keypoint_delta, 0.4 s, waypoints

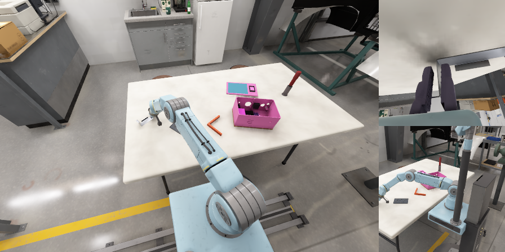R -281 782 722, -37 87 33, -67 -1 -74, 13. Base. Camera 1564, 0 78 63, 100 0 0

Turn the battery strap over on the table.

R499500499493500492511500512 B500500500
